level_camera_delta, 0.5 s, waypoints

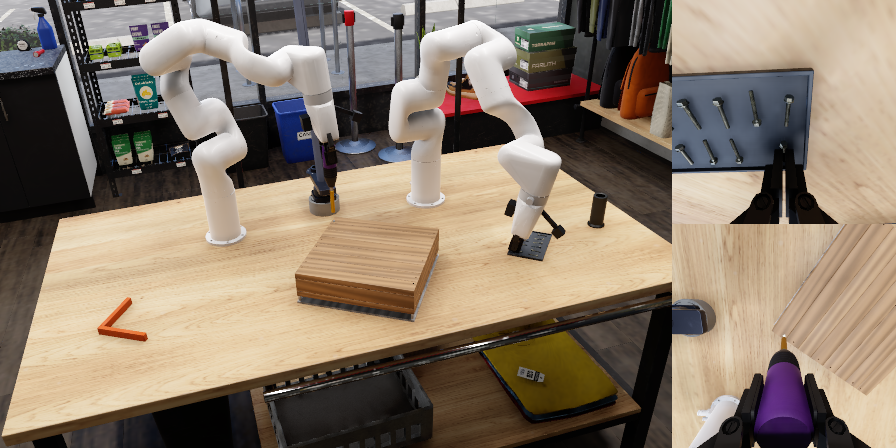R -60 642 1541, 10 99 3, 28 0 -96, 36. L 447 915 1470, -18 98 10, -48 0 -87, 2. Camera 946, -3 49 87, 100 6 0

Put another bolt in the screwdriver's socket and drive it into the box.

R505498487500500499464 L500487500500500501499
